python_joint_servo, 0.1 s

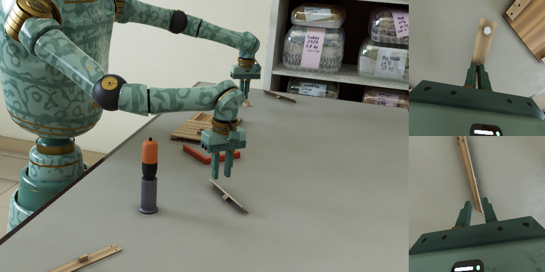R joints 68 17 -46 52 85 -116 -74, 627 -233 62, 0 0 -100, -74 -68 0, 27. L joints 74 58 -74 59 109 -94 144, 534 524 68, 1 0 -100, -89 -45 -1, 7. Torso joints 290. Base. Camera 897 -1514 643, -23 91 -34, 96 26 6
right.servo_j([1.187, 0.304, -0.797, 0.903, 1.482, -2.019, -1.286])
right.gripper.move(0.027)
left.servo_j([1.294, 1.018, -1.289, 1.029, 1.910, -1.634, 2.518])
left.gripper.move(0.007)
torso.move(0.290)
base.move(0.000, 0.000, 0.000)

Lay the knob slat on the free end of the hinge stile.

right.servo_j([1.187, 0.305, -0.796, 0.905, 1.482, -2.020, -1.285])
left.servo_j([1.281, 1.037, -1.277, 1.091, 1.915, -1.650, 2.399])
left.gripper.move(0.000)
